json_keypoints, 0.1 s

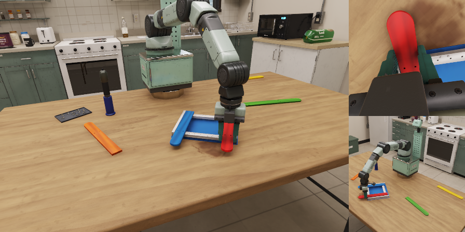R 620 32 37, 0 0 -100, -56 -83 0, 37. Camera 1168 -337 431, -86 28 -43, 32 95 -4
{"arm": {"points": [620.6, 31.2, 157.2, 636.4, 55.3, 37.2, 604.2, 8.0, 37.1]}}

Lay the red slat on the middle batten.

{"arm": {"points": [620.5, 31.1, 156.1, 640.4, 61.5, 36.2, 599.8, 1.8, 36.0]}}
